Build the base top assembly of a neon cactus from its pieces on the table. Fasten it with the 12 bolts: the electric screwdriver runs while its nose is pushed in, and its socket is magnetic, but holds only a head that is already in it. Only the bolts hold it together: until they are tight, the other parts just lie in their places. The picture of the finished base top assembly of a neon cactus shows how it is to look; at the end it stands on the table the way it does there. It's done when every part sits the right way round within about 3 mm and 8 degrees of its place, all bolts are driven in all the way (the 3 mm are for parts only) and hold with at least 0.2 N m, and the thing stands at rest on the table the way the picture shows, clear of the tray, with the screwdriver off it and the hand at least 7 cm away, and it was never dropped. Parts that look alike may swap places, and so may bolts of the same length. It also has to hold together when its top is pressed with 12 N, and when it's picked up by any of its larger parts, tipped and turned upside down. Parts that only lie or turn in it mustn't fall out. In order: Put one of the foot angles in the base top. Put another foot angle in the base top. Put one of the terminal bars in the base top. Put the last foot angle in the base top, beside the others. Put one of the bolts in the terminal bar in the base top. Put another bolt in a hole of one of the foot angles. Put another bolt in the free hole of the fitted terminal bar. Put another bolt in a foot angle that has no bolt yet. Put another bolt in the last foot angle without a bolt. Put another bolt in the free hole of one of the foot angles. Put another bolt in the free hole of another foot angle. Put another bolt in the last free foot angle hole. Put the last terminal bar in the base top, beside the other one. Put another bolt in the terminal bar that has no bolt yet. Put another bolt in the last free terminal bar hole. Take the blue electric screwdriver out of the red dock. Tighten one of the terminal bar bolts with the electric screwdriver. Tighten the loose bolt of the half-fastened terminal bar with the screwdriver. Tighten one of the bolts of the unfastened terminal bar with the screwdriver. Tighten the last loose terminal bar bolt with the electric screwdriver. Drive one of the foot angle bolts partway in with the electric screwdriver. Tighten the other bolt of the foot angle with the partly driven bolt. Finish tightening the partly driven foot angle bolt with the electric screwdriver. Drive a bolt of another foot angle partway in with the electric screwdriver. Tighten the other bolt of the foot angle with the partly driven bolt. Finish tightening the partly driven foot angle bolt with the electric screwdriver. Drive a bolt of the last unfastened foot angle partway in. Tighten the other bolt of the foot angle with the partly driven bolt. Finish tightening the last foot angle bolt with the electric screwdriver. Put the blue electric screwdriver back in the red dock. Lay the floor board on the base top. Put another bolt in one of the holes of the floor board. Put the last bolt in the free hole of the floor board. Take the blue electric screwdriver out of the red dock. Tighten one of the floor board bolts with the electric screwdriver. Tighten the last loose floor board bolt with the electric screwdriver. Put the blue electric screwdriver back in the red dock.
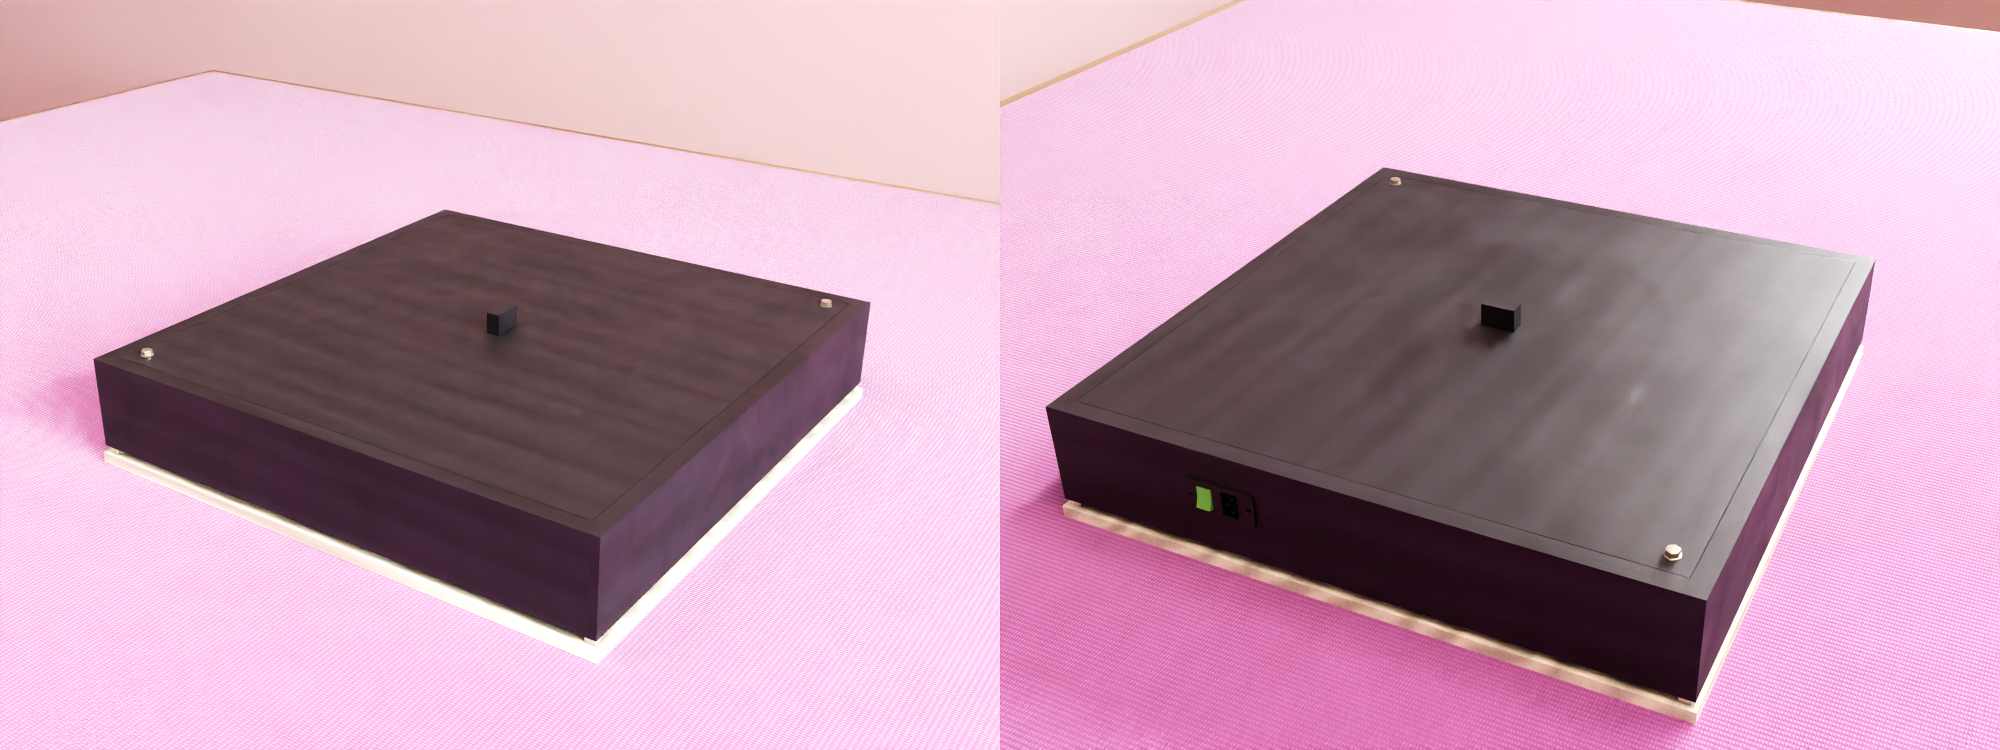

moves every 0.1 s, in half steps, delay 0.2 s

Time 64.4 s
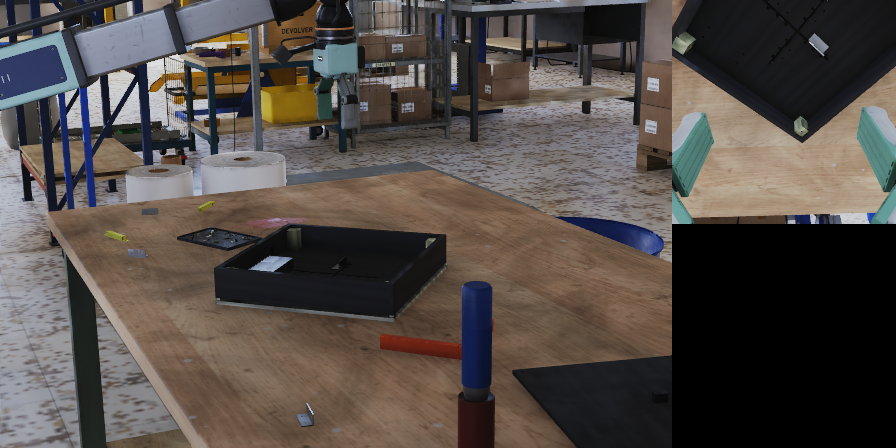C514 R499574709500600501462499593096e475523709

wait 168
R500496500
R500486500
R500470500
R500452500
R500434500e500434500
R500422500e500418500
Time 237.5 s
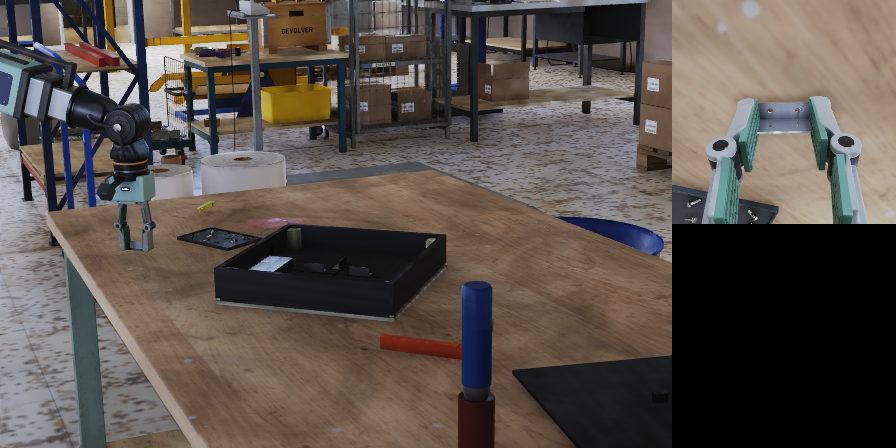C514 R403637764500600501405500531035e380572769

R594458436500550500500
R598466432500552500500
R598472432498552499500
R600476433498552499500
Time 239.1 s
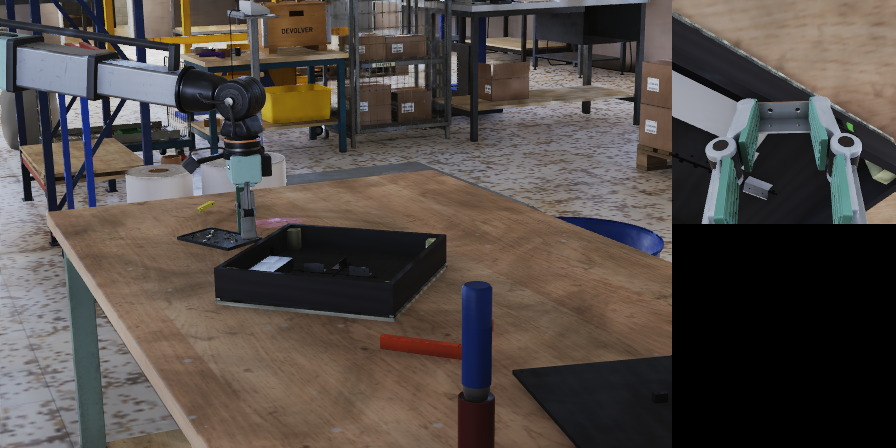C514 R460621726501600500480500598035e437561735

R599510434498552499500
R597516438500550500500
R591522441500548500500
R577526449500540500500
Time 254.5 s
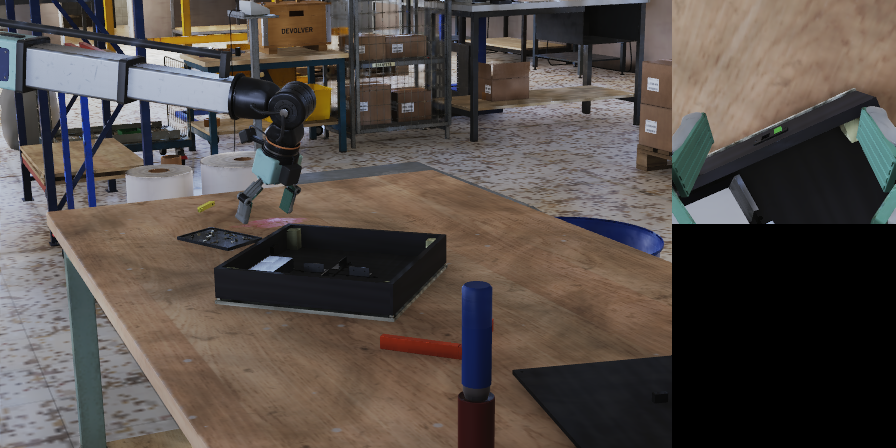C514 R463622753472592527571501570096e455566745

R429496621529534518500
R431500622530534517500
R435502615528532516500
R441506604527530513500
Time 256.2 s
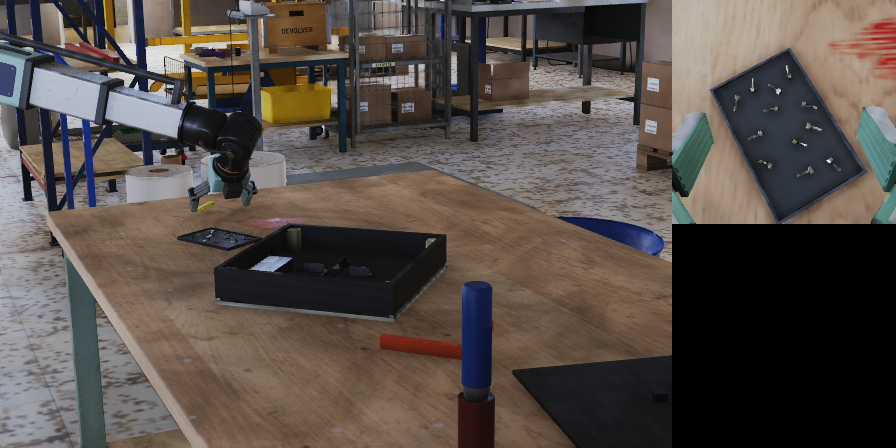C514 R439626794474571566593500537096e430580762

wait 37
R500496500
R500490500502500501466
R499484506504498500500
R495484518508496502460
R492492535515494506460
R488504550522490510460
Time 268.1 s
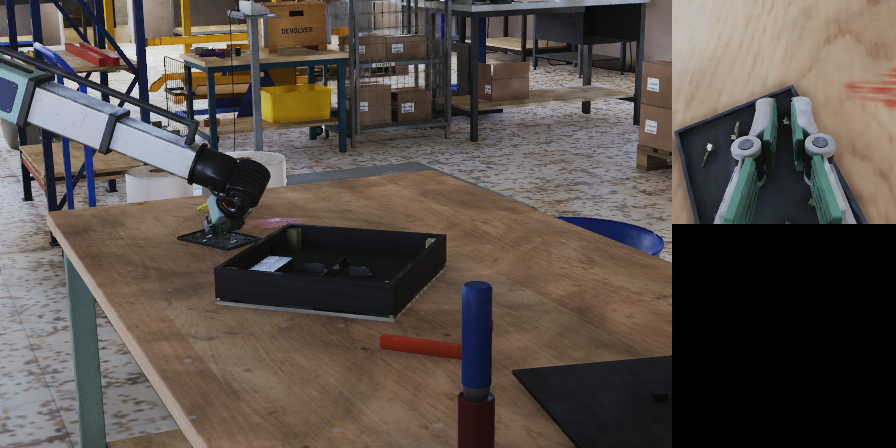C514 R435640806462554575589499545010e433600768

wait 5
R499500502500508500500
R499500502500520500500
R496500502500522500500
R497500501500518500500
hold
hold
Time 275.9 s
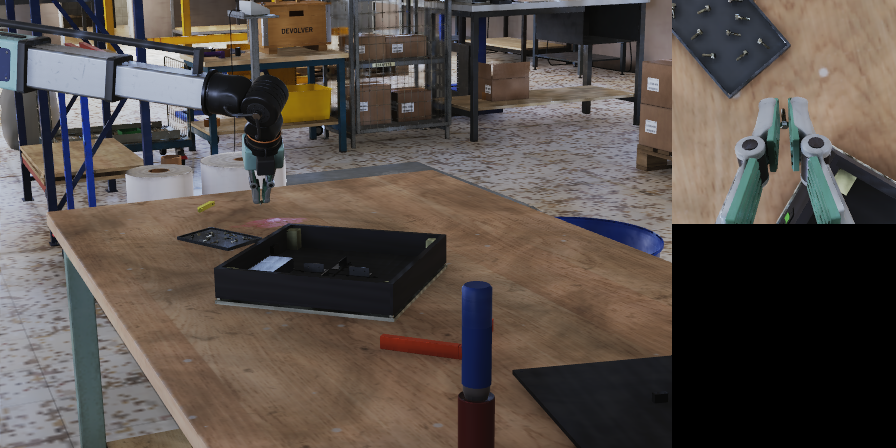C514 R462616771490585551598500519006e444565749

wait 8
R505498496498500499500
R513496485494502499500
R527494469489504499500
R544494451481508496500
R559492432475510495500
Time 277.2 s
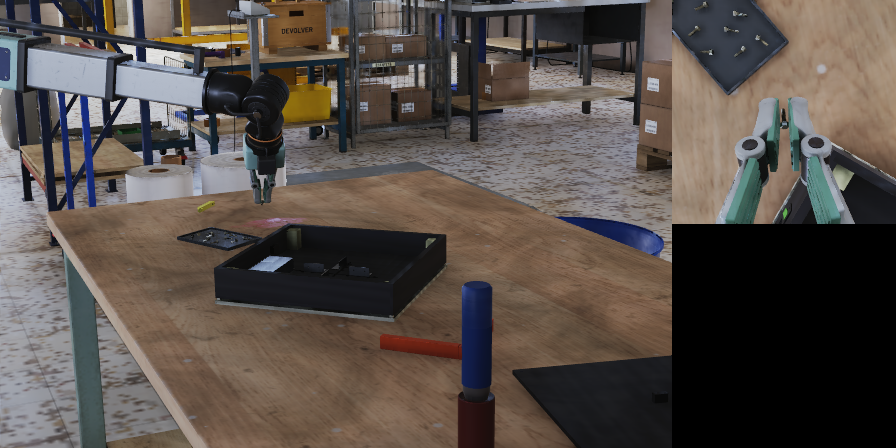C514 R463616770491586550598500519006e444564749

R573490415468514496500
R582488399463514497500
R589490392458516497500
R589494387458516497500
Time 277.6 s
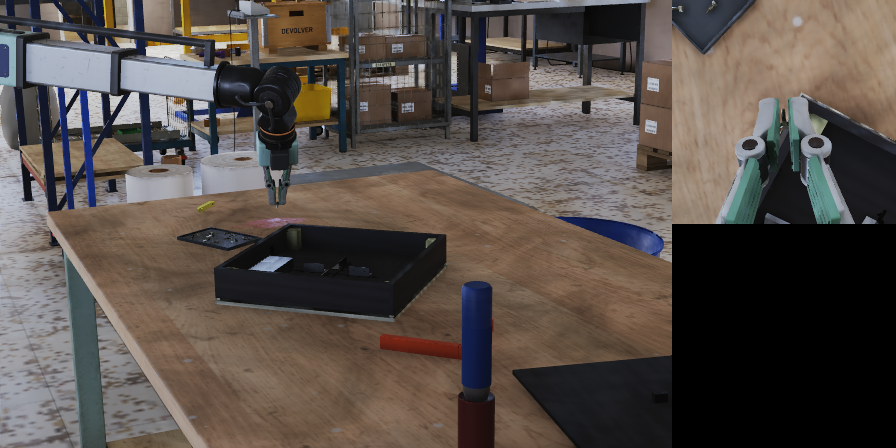C514 R470615762494591541599500514006e449561746

R589498387456516496500
R590498386458516497500
R590502386457516499500
R588504385456516500500
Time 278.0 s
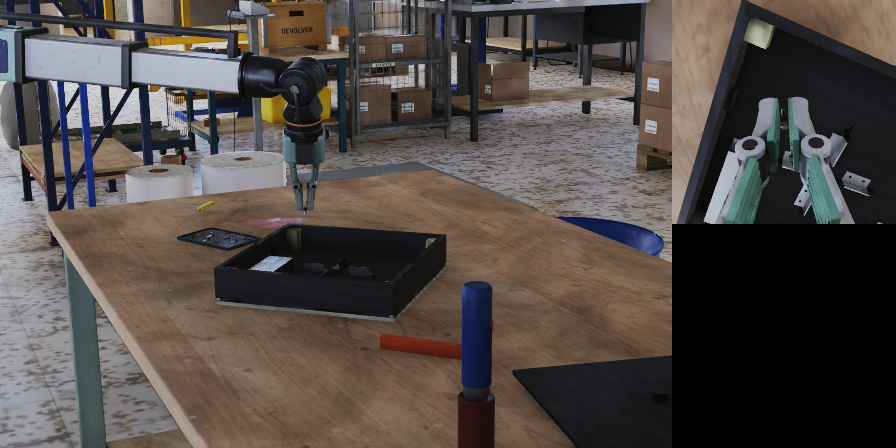C514 R485614743498598518600501505006e461557740

R588510385456516500500
R588514385455516502500
R587520386457516503500
R587526386457516503500
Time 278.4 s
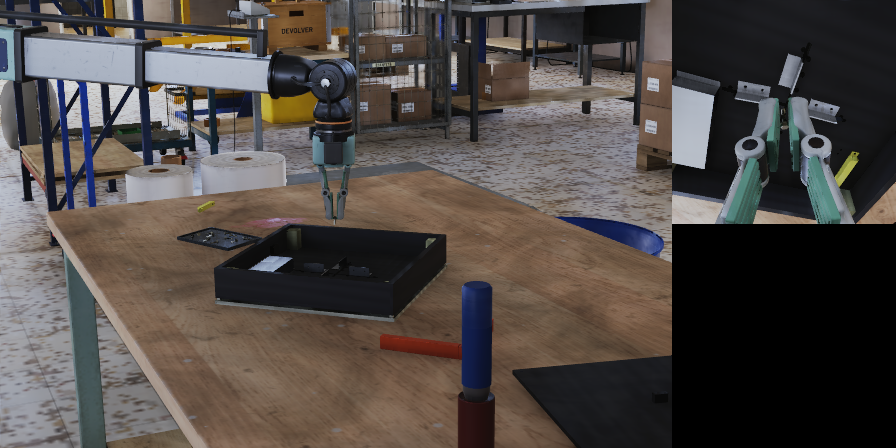C514 R499615726499600496600501496006e474556736

R588532389459516504500
R581540397460516505500
R570554413468514505500
R551562435475510504500
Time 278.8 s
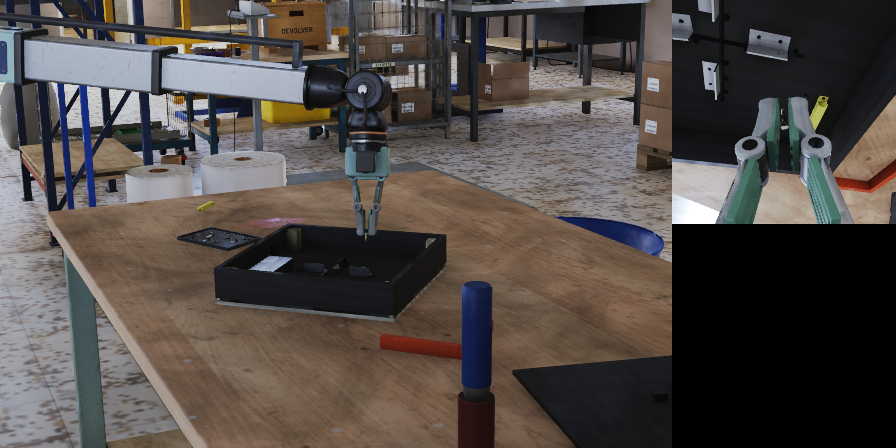C514 R512619708495597475599501487006e489561731

R532560460483506502500
R514550480
R504540493
R501528498
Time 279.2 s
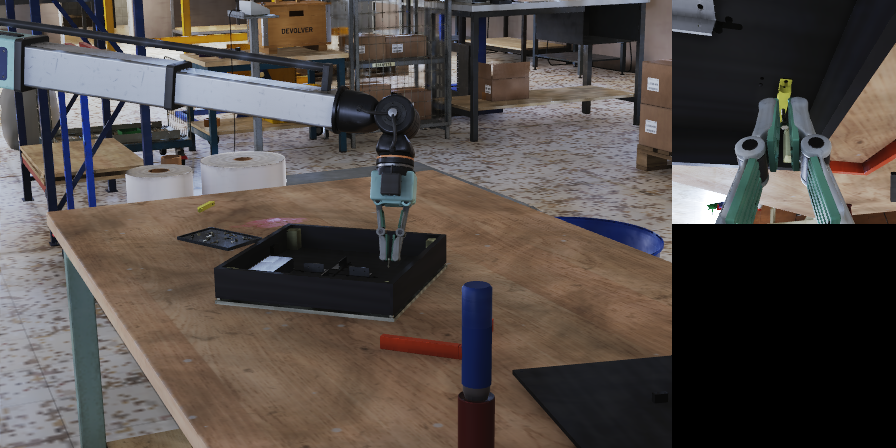C514 R520628698491592462598502481006e501571727

R500518500
R500512500
hold
hold
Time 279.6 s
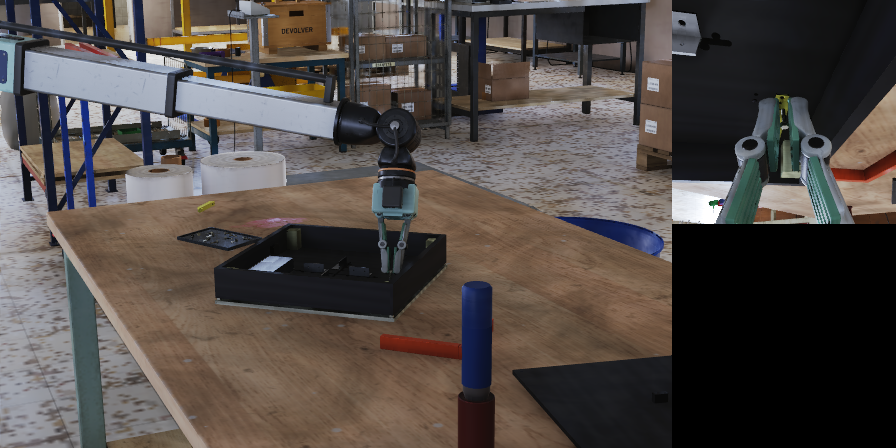C514 R520632698491592461598501481006e501576727

hold
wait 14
R500502500499500497500
R498506499499498490500
R497510498497498485500
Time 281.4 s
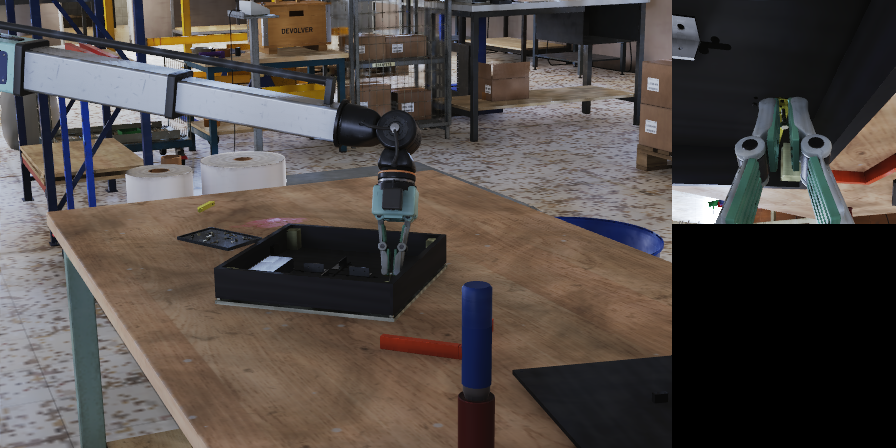C514 R520633698491592461598501481006e501577727

R494510499497498485500
R496508500498500487500
hold
R500502500500500496500
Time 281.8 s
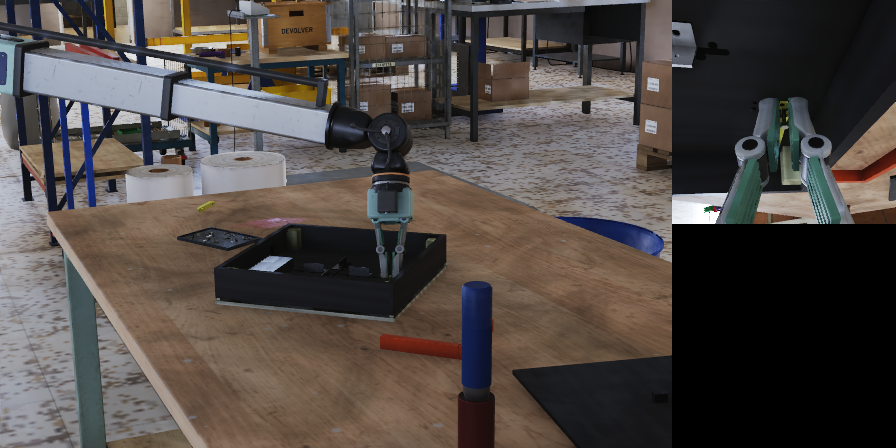C514 R520634698498592460598494482006e498578727

hold
hold
hold
hold
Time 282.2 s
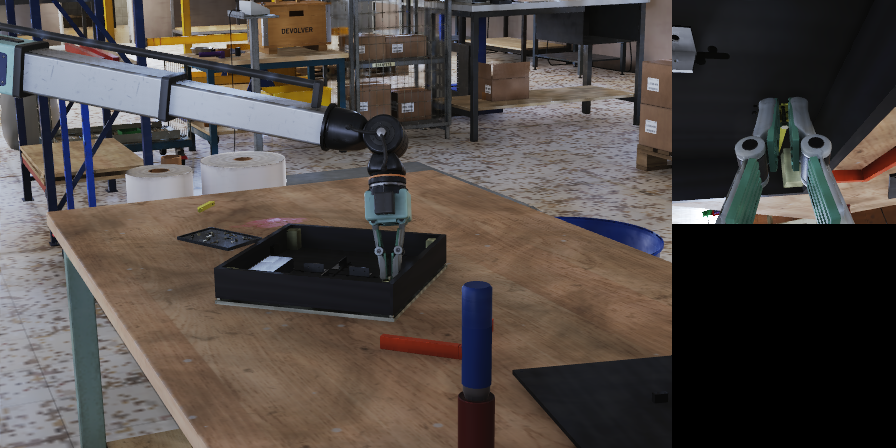C514 R520634698500592460598492482006e496578728

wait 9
R500500500499500502500
R500500500498500503500
hold
hold
hold
hold
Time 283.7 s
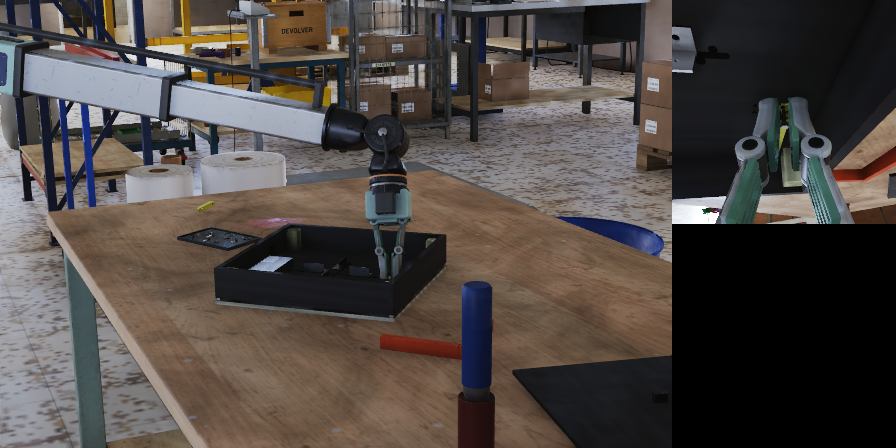C514 R520634698499591460598493482006e496578728

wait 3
R500502500
hold
R500504500
hold
R500504500
R500504500
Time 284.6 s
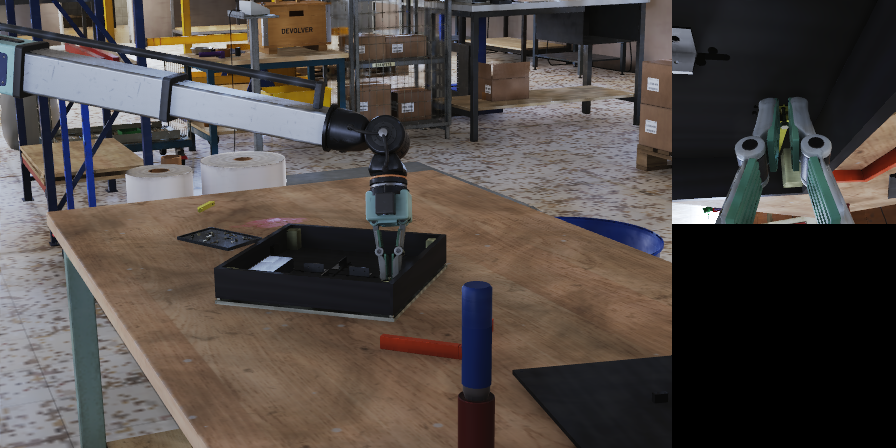C514 R520635698499591459598493482006e497578728

R500504500
R500504500
hold
hold
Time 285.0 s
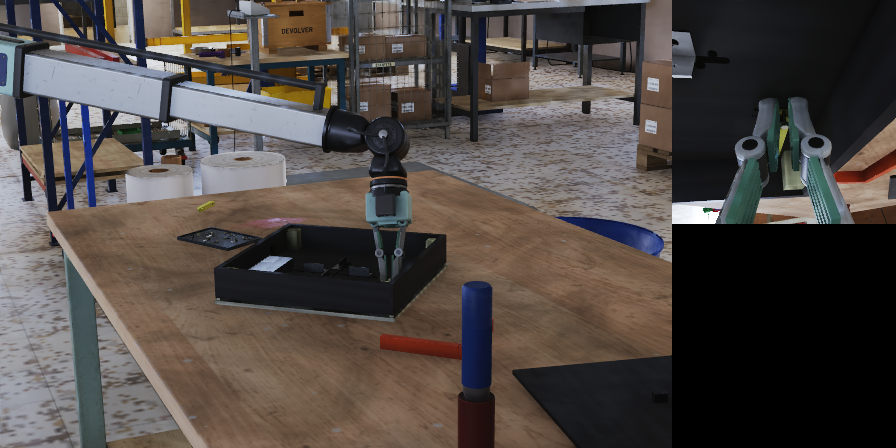C514 R520635698499591459598493482006e497579728

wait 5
R500500500500500500514
R500500500500500500504
hold
hold
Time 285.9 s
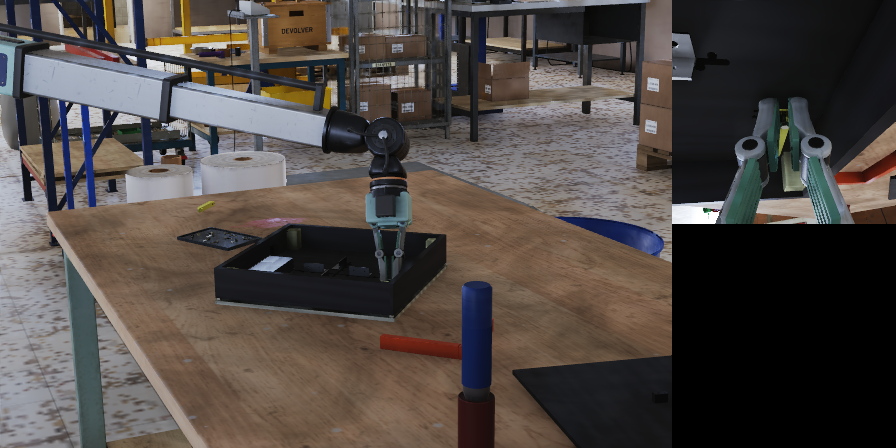C514 R520636698499591459598493482007e497579728

hold
hold
hold
hold
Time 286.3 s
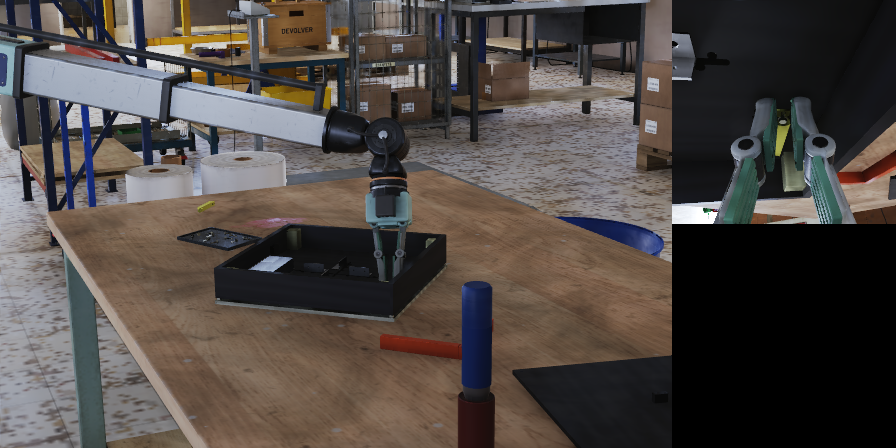C514 R520636698499591459598493482010e497579728

hold
hold
hold
hold
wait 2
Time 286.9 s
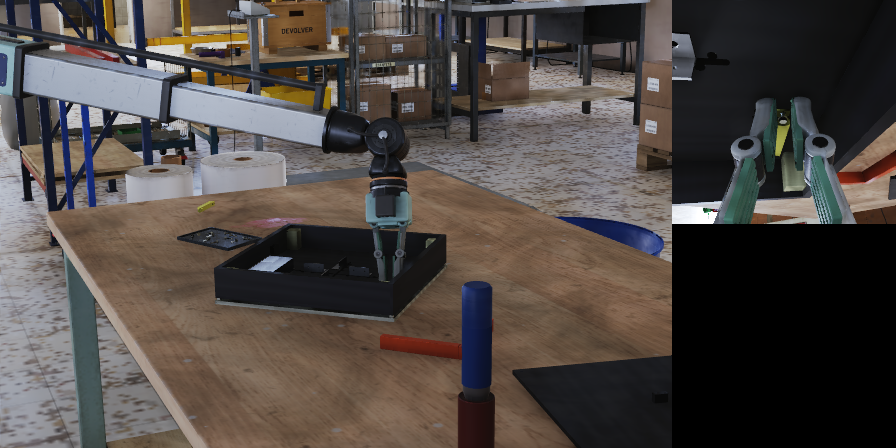C514 R520636698499591459598493482010e497579728

hold
hold
hold
hold
hold
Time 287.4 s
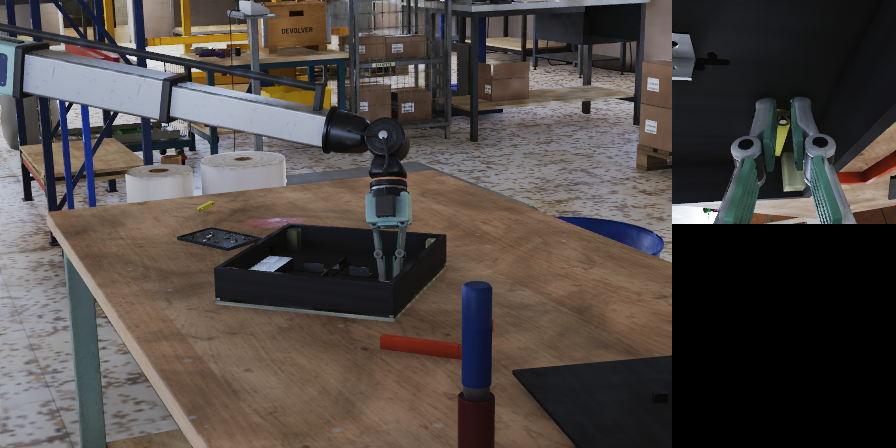C514 R520636698499591459598493482010e497579728

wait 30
R501498498
R501494498
R501490498
R500486500
R500478500
R498468499
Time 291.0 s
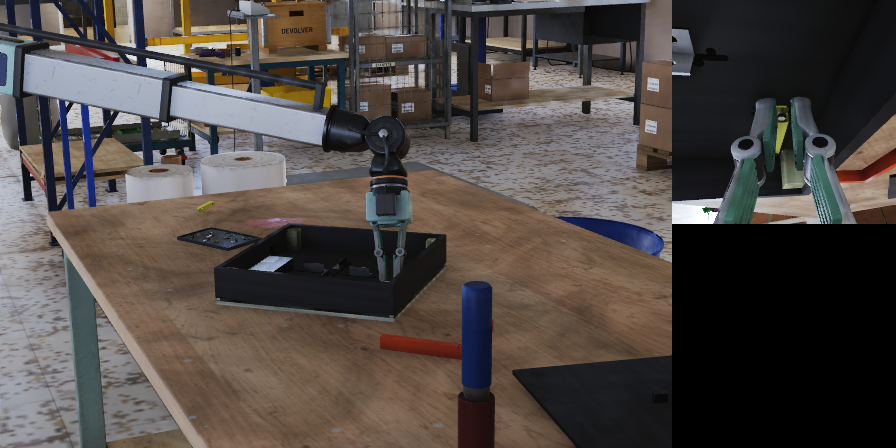C514 R520635698499591459598493482010e497579728

R498452499
R498436499
R499434502
R499440502
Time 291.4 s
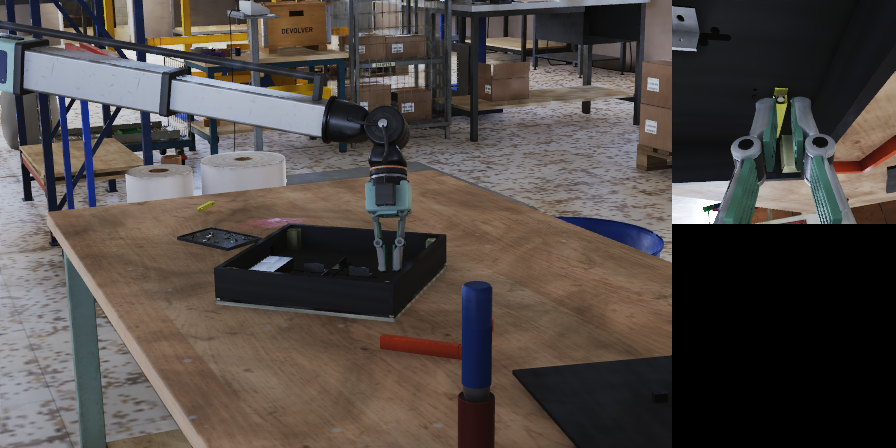C514 R519630698499591459598493482010e497575728

R499460502
hold
hold
hold
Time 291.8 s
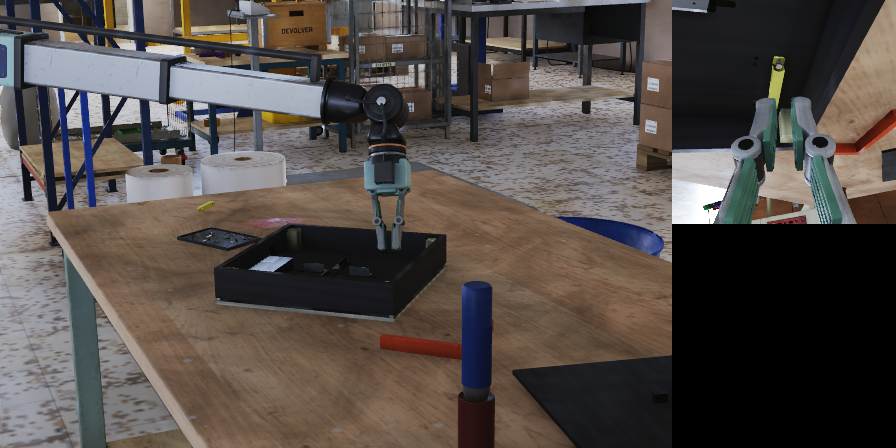C514 R519621698499591459598493482010e496567728

hold
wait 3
B500506500
B500520500
B500537500
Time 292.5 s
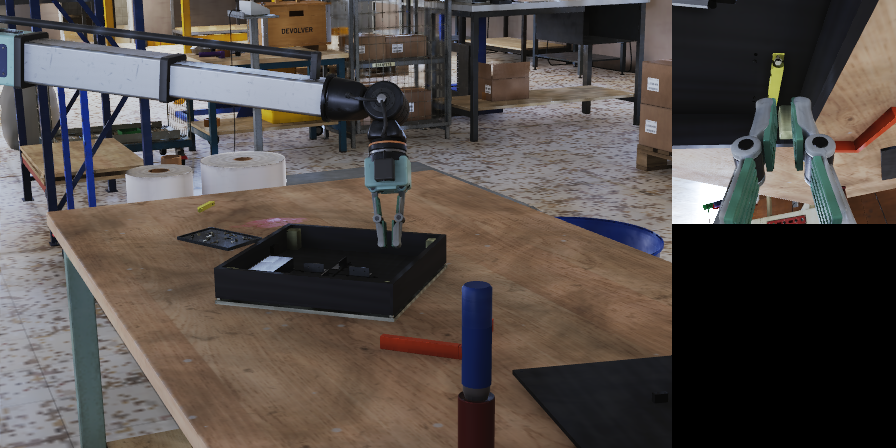C514 R519620698499591459598493482010e496566728

B500547500
B501547499
B501537499
B500520500
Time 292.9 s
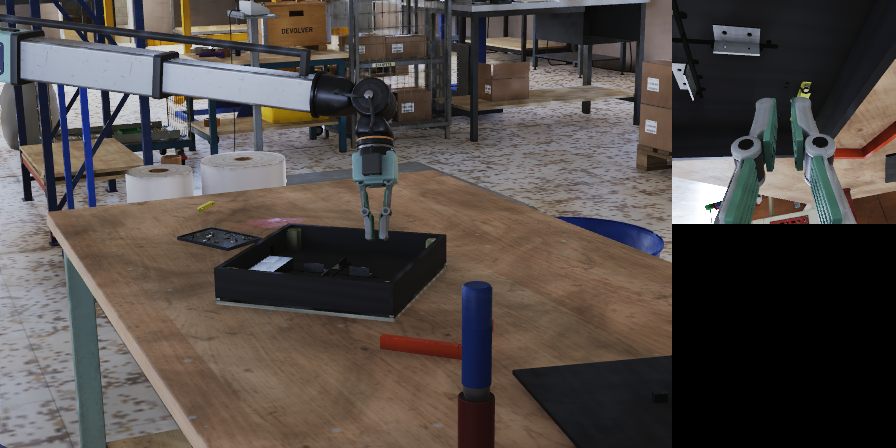C514 R514620712499591459598493482010e492566740

hold
hold
hold
hold
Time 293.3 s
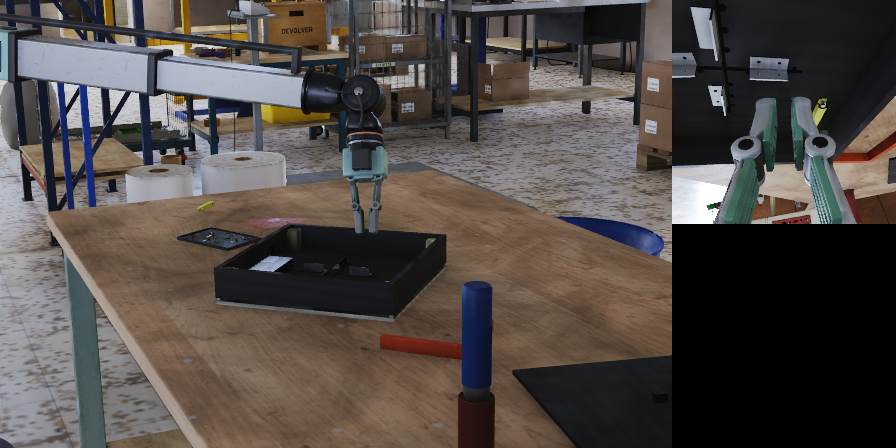C514 R511620719499591459598493482010e488566749

hold
hold
hold
hold
hold
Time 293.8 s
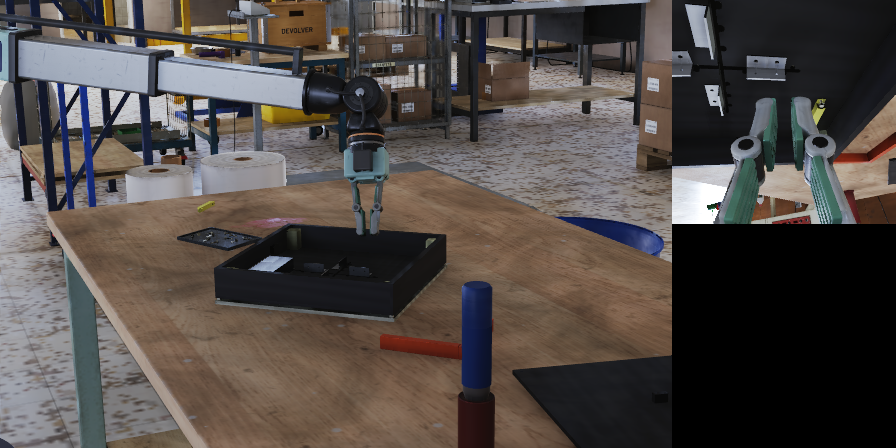C514 R511620718499591459598493482010e488566749

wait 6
R500496500
R500488500
R495482504503502499500
R491480511505504498500
R480482523513510498500
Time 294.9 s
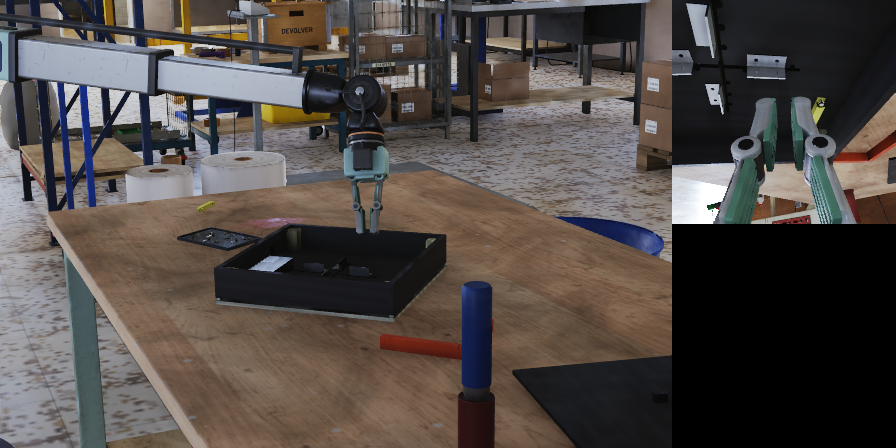C514 R511619719499591459598493482010e488565749

R469488535518514496500
R457492547526520494500
R448494560532524493500
R443494569535528490500
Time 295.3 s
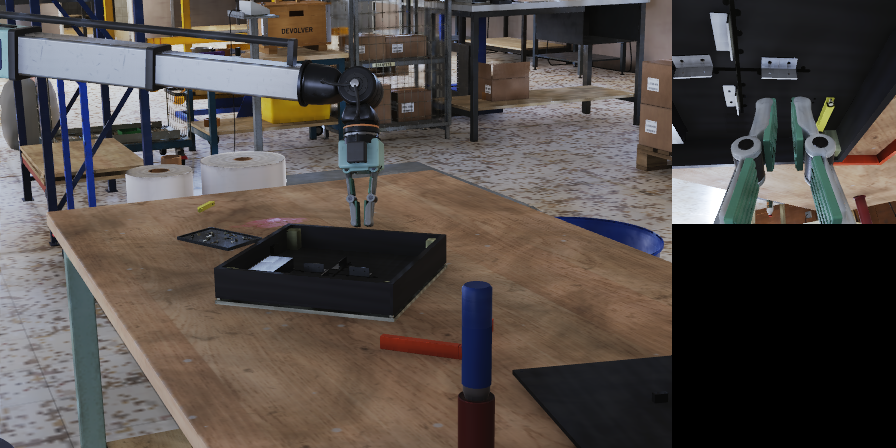C514 R508617722498594465597493477010e486562749

R439496571536530488500
R437498575538532485500
R437498575538532485500
R436500576538530482500
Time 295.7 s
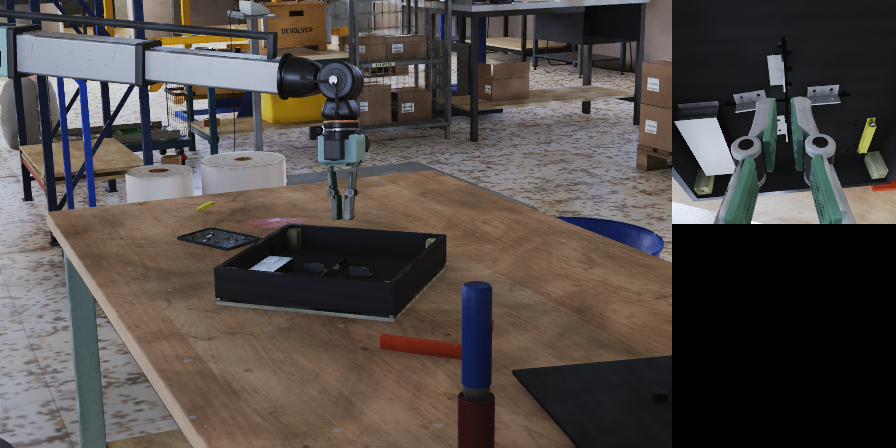C514 R499616732500599483592494462010e477558749

R436502576536530481500
R435504574537530480500
R437506575535530479500
R437506575534530476500
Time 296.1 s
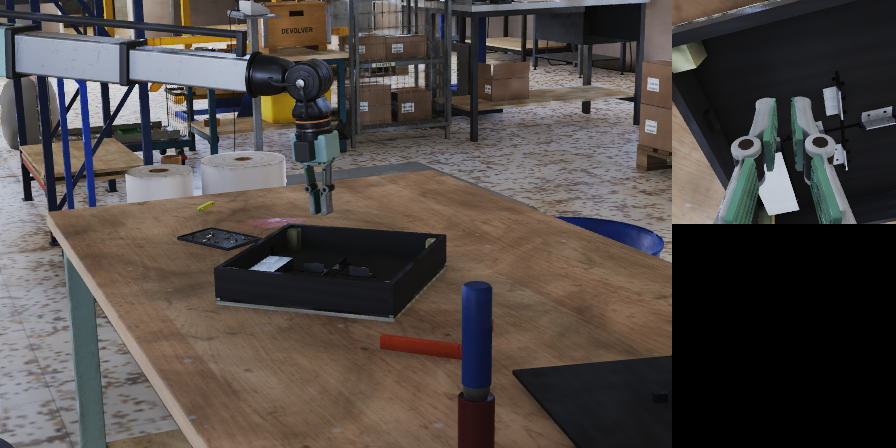C514 R490616744508600502584494446010e464557751

R437506575533530475500
R436506576533530475500
R437506575531530474500
R439508576530530471500
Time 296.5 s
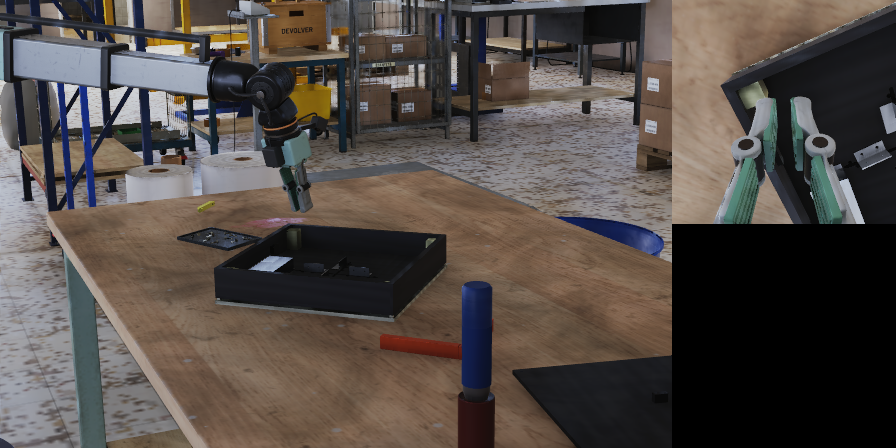C514 R481617754520597515575495434010e447559753

R437508575528530470500
R437510575528530467500
R435510574528530467500
R436512572526530466500
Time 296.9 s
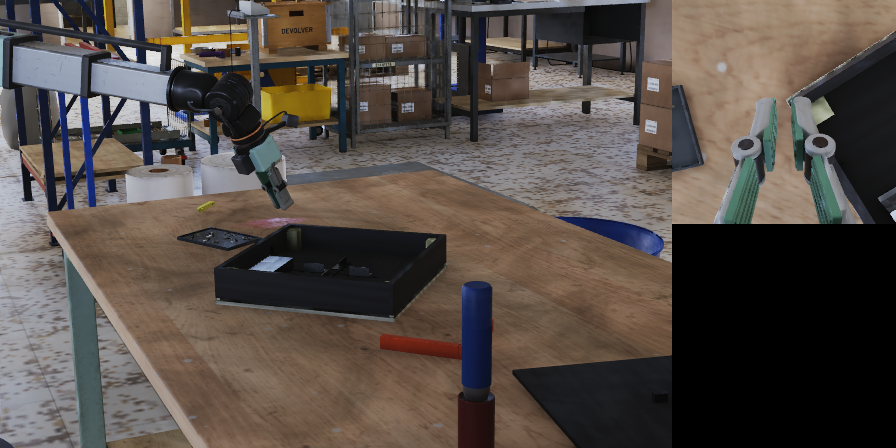C514 R472618765537589526563497422010e428564759

R436514572524530465500
R436516572522530464500
R436518572521530463500
R436520569518530464500
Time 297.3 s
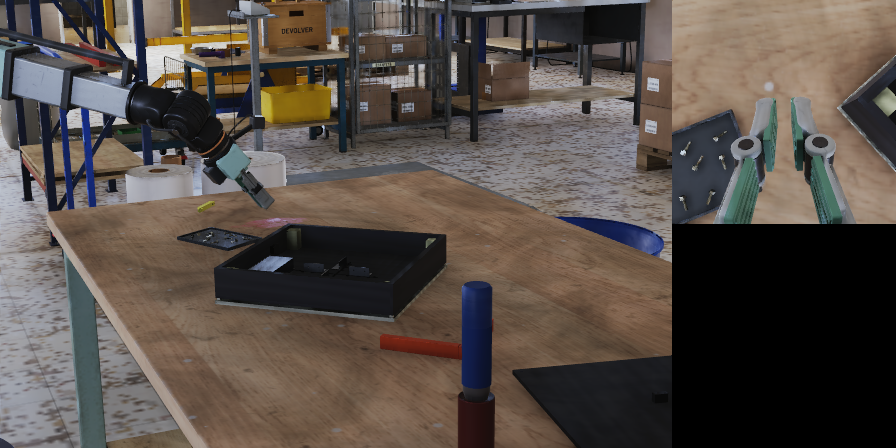C514 R462620777556577530549498413010e407571768

R435522571516530463500
R436524567514528464500
R440526565511528465500
R445528556509526468500
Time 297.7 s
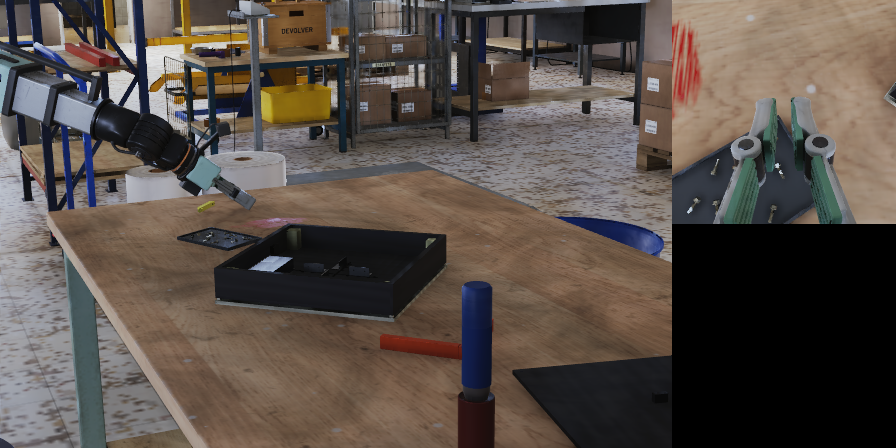C514 R452623789576559526533500406010e388580779

R453530547509522473500
R458532541507518476500
R466536531505516480500
R474538526503512486500
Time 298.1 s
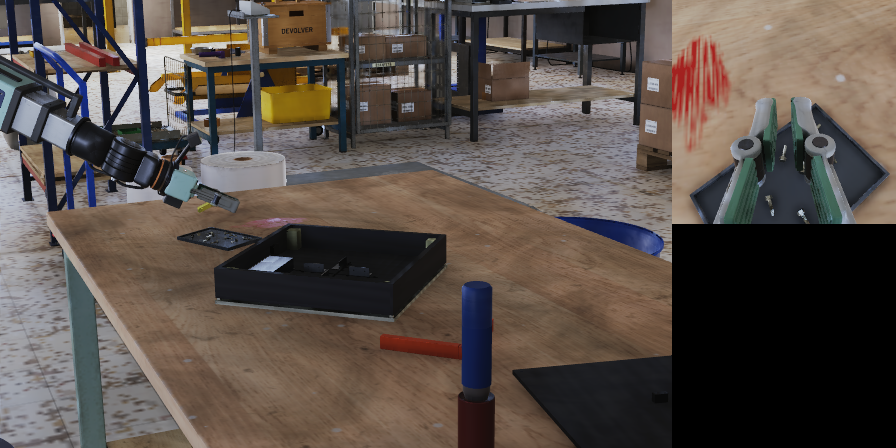C514 R444627798588544518520500402010e373590791

R481538517500510491500
R490532510
R495524504
R497518501501500498500
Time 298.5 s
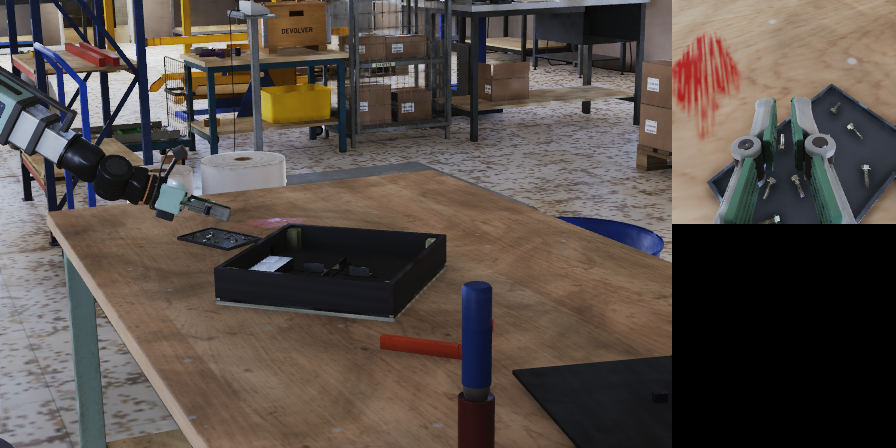C514 R440633802592537513514500401010e366598798

hold
R500506500
hold
hold
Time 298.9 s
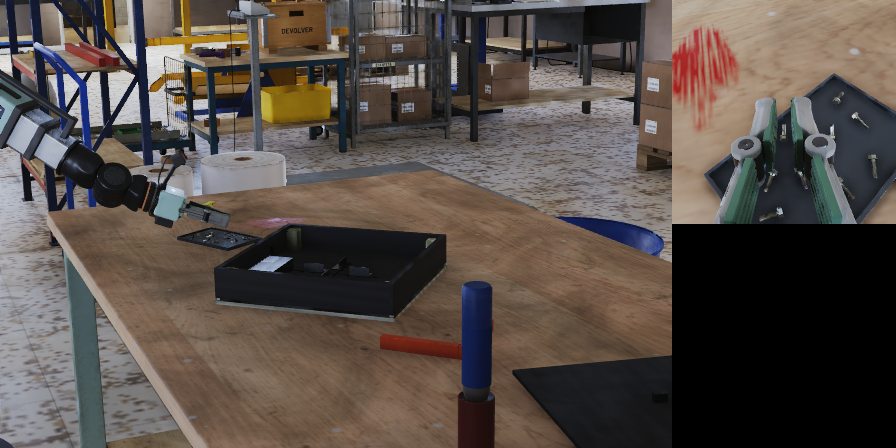C514 R439636802593536512513500401010e366601799

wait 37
R500502500
R500506500
R499512502
R499514502
R499516502
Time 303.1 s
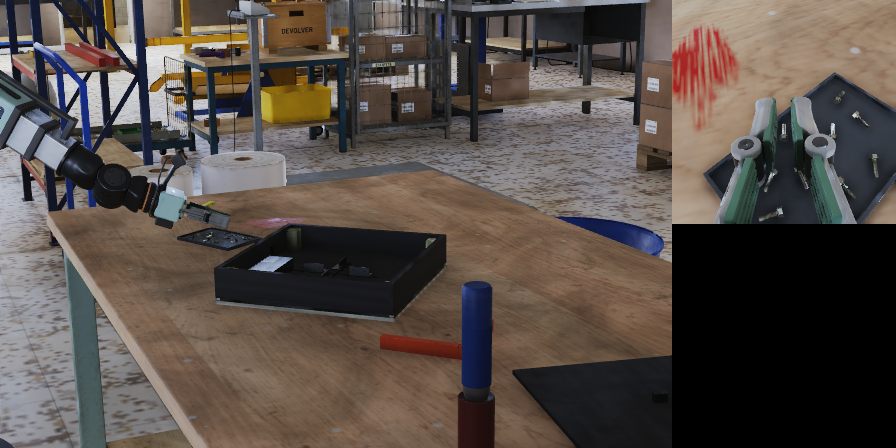C514 R439636802593536513513501401010e366602798

R499516502
R499516502
R500512500
R500508500
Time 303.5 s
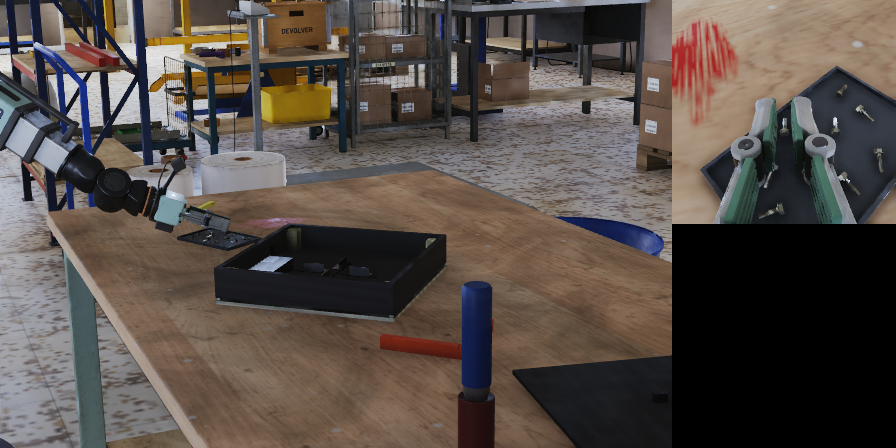C514 R439638802593536513513501401010e366604799

hold
R500504500
hold
R500504500
